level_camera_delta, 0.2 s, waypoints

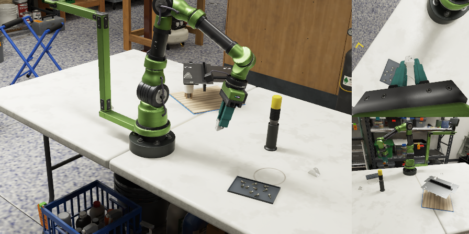R 172 672 1394, -24 97 -5, -17 1 98, 22. Camera 1618, 1 43 90, 100 -3 0

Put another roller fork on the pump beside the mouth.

R508484522502501491478
